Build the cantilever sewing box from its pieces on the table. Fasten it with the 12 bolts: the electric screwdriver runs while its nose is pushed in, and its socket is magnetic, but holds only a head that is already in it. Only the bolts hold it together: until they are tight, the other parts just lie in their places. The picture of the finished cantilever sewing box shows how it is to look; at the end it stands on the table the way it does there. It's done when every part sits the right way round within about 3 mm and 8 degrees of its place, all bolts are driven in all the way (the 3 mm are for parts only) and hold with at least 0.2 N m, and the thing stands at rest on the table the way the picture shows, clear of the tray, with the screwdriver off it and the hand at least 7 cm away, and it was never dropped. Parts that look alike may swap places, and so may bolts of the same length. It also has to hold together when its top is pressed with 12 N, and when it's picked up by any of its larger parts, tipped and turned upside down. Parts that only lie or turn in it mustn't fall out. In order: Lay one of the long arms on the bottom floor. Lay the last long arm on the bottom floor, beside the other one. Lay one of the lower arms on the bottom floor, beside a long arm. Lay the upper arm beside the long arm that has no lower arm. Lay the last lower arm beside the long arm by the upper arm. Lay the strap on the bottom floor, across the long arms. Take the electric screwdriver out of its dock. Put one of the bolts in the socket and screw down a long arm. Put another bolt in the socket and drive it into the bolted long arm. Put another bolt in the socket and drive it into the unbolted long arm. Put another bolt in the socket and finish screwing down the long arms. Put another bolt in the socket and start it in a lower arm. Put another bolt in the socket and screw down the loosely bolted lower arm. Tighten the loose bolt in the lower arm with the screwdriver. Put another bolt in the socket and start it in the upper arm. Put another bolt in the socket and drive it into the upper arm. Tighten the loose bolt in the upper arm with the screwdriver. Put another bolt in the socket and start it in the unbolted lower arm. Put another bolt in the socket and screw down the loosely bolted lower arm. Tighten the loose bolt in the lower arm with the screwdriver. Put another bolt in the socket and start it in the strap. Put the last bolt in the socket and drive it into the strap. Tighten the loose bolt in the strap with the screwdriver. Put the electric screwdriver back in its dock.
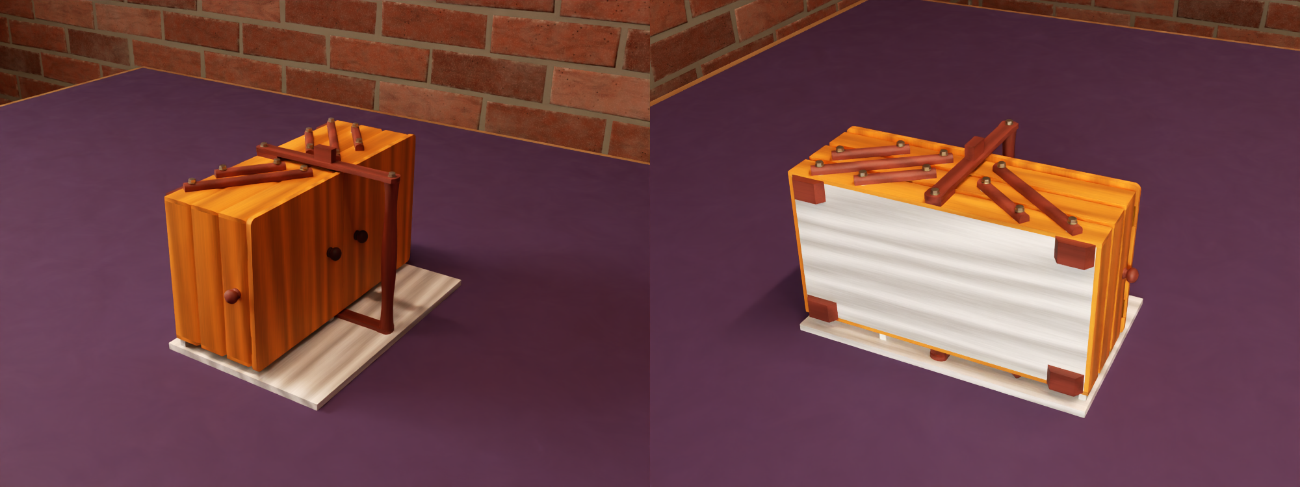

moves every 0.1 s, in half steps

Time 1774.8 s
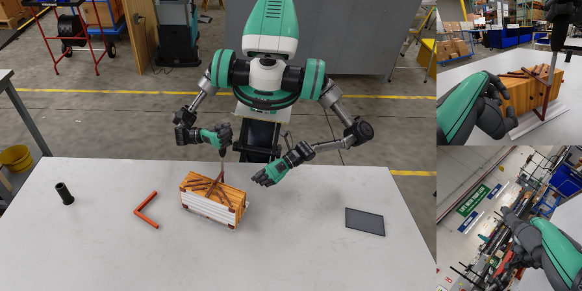C543 R517667456591480535533486407000t568594580i522533566m505530559r489528554l473533565e459721536 L535720440435574516555531578005t517467607i518438608m506456574r490459566l479461559e653709491

R500508500
R500510500
R500512500
hold
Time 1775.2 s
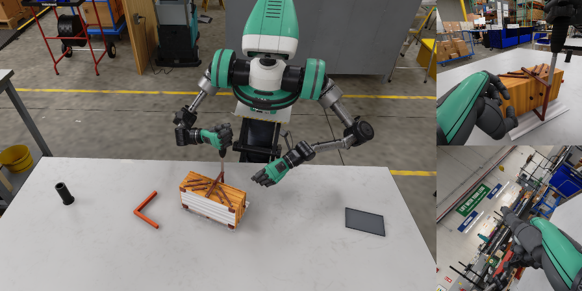C543 R517668456591480535533485407000t568594580i522533566m505530559r489528554l473533565e459722537 L535720440435574516555531578005t517467607i518438608m506456574r490459566l479461559e653709491

R499508498
hold
hold
hold
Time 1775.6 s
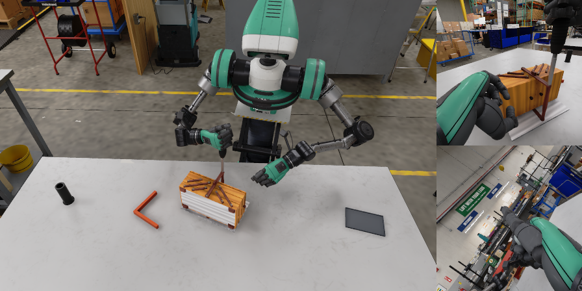C543 R517668456591480535533485407000t568594580i522533566m505530559r489528554l473533565e459722537 L535720440435574516555531578005t517467607i518438608m506456574r490459566l479461559e653709491

R499506498
hold
hold
R499508498
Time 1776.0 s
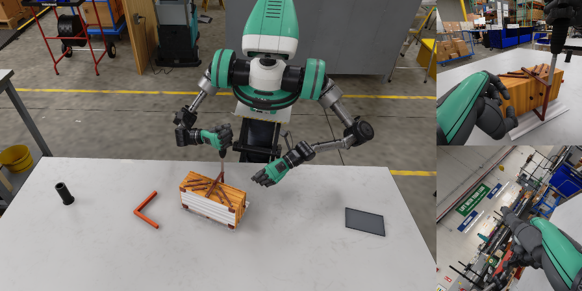C543 R517668456591480535533485407000t568594580i522533566m505530559r489528554l473533565e459722537 L535720440435574516555531578005t517467607i518438608m506456574r490459566l479461559e653709491

hold
hold
hold
hold
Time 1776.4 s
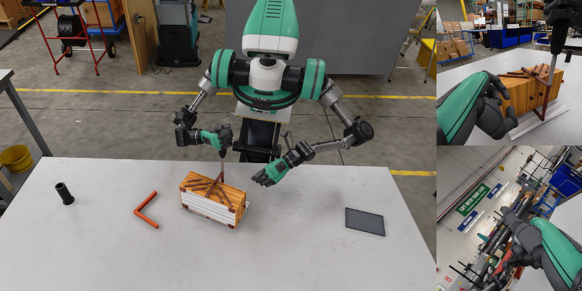C543 R517668456591480535533485407000t568594580i522533566m505530559r489528554l473533565e459722537 L535720440435574516555531578005t517467607i518438608m506456574r490459566l479461559e653709491

hold
hold
hold
R499508498
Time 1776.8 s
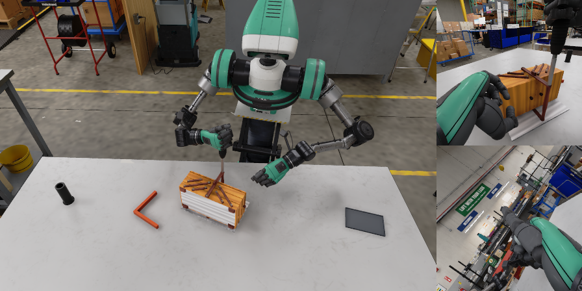C543 R517668456591480535533485407000t568594580i522533566m505530559r489528554l473533565e459722537 L535720440435574516555531578005t517467607i518438608m506456574r490459566l479461559e653709491

hold
hold
hold
hold
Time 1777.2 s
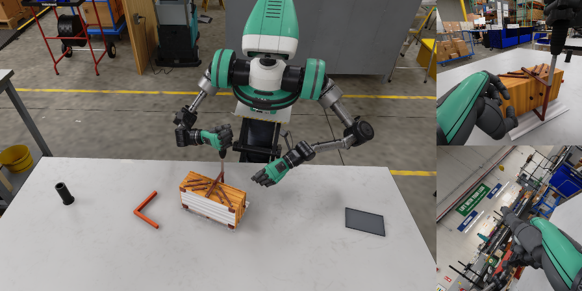C543 R517669456592481535533485407000t568594580i522533566m505530559r489528554l473533565e459722537 L535720440435574516555531578005t517467607i518438608m506456574r490459566l479461559e653709491

hold
hold
hold
hold
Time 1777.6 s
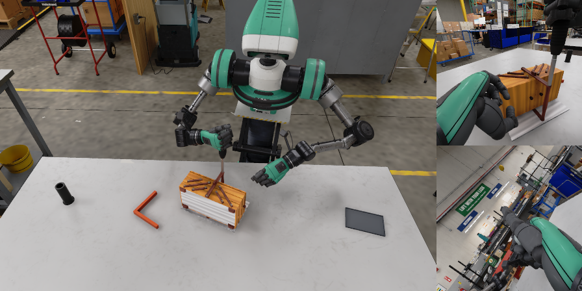C543 R517669456591480535533485407000t568594580i522533566m505530559r489528554l473533565e459722537 L535720440435574516555531578005t517467607i518438608m506456574r490459566l479461559e653709491

R499508498
Rl500502496
hold
hold
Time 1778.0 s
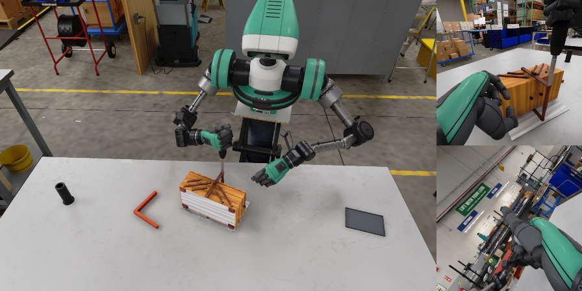C543 R517669456591481535533485407000t568594580i522533566m505530559r489528554l473533565e459722537 L535720440435574516555531578005t517467607i518438608m506456574r490459566l479461559e653709491

hold
R499508498
hold
hold
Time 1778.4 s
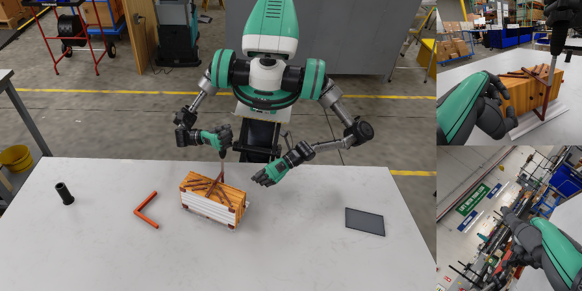C543 R517669456592481535533485407000t568594580i522533566m505530559r489528554l473533565e459722537 L535720440435574516555531578005t517467607i518438608m506456574r490459566l479461559e653709491

hold
hold
hold
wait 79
R501506497 L500492500
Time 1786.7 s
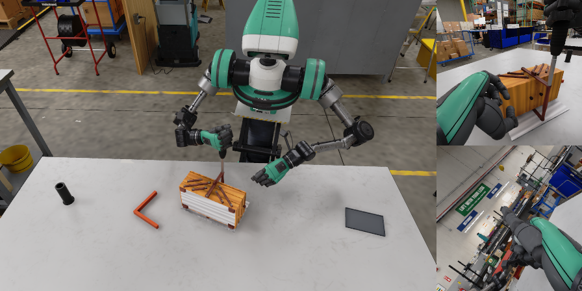C543 R517669456592481535533485407000t568594580i522533566m505530559r489528554l473533565e459722537 L535720440435574516555531578005t517467607i518438608m506456574r490459566l479461559e653709491

R501504497 L497480499499502498500
R500500500 L502466496
R500498500 L509458492498500497500t500501500
R500494500e497498502 L528458480493496493500
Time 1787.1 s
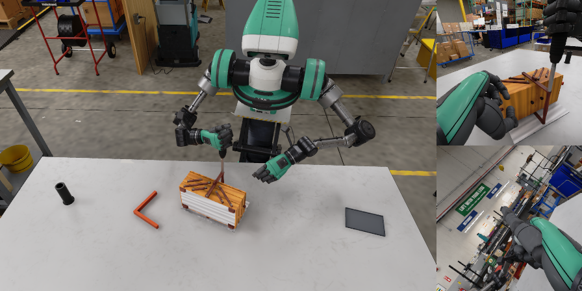C543 R517668456592481535533485407000t568594580i522533566m505530559r489528554l473533565e459722537 L536713439437576515556531577005t517467606i518438608m506456574r490459566l479461559e653707489

R500490500 L549460465489492486500
R500488500 L568462454484488482500t500501500i499499500
R501484502 L576462451483488480500
R500482504 L577462450482488478500t500501500i500499500
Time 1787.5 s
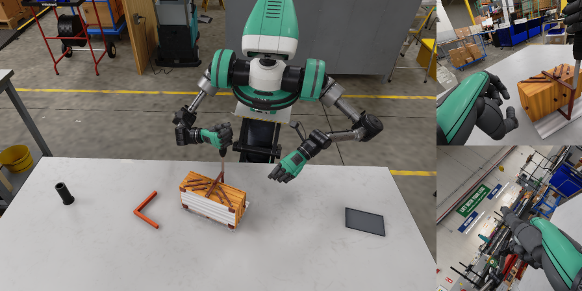C543 R517666456591479535533486407000t568594580i522533566m505530559r489528554l473533565e458721536 L551705429447584502554532578007t517468606i518437608m506456574r490459566l479461559e658699489

R495478503500502500500 L579466449482488478500
R472480503500510500500 L577468446482488478500t500501500i500499500
R440488506500518500500 L575470447484488477500
R412494510500526500500 L573466448484488477500
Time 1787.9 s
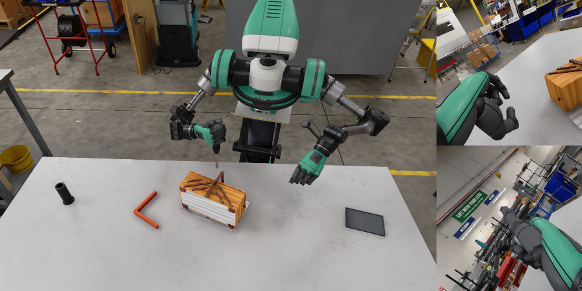C543 R509663457594479527524486404000t568594580i522533566m505530559r489528554l473533565e456720539 L567699417461591487552534578008t517469606i518437608m506456574r490459566l479461559e663692491

R398492514498530501500e464490560 L573466448484488477500
R394492511498532501500 L572466446484488477500
R396492510499530503500 L574466445484486477500
R398492509500530500500 L573468448485488479500
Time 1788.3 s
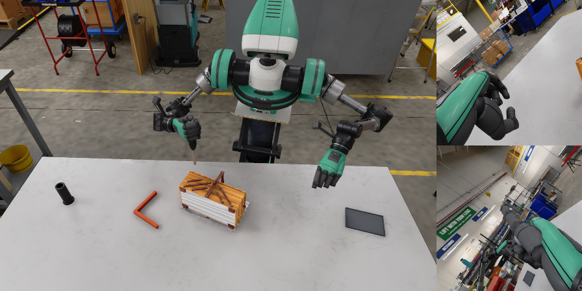C543 R487662458598480505502486401000t568594580i522533566m505530559r489528554l473533565e449719551 L583692405478594473550534579008t517469606i518436608m506456574r490459566l479461559e665687491

R396488510500530500500 L567472452486488481500
R396490510500532500500 L552476463488490484500
R396490510498532501500e483486541 L535484476493494488500
R397492512498532501500 L520490487496498493500
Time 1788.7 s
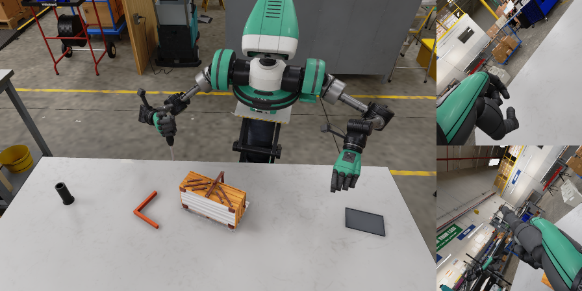C543 R465660459596479482479485403000t568594580i522533566m505530559r489528554l473533565e446717561 L594688398489593466550535580008t517469606i518436608m506456574r490459566l479461559e665685490

R397492512500532500500 L509496495498498497500
R399492511501532502500 L502498499
R399492511501530502500
R400492510500530500500
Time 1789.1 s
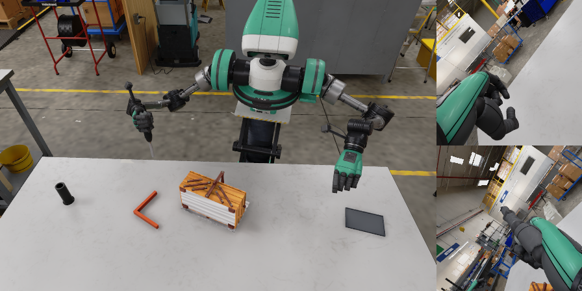C543 R443659460590480461458486410000t568594580i522533566m505530559r489528554l473533565e444714566 L594688398490593465549535580008t517469606i518436608m506456574r490459566l479461559e665685490

R400492510500532500500e492488517
R399492508500532500500
R399492511500532500500
R403490510499532503500e489482509
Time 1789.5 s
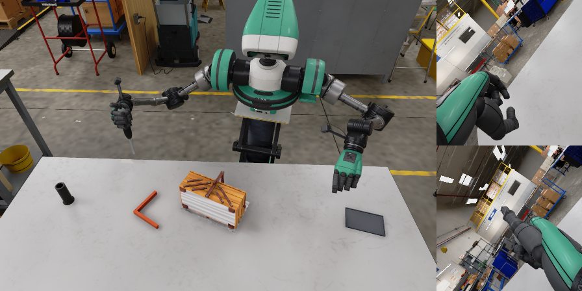C543 R421657461579479442439486422000t568594580i522533566m505530559r489528554l473533565e442712569 L594688398490593465550535580008t517469606i518436608m506456574r490459566l479461559e665685490

R411490508501530502500
R429492506500524500500
R451494504500516500500
R475496501501508502500
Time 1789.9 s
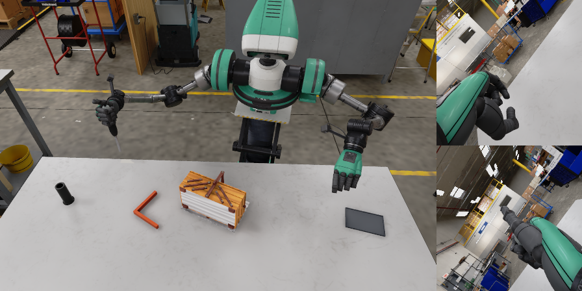C543 R407656462569479431428485432000t568594580i522533566m505530559r489528554l473533565e441709569 L594688398490593465550535580008t517469606i518436608m506456574r490459566l479461559e665685490

R491498501501504502500
hold
R503498501
hold
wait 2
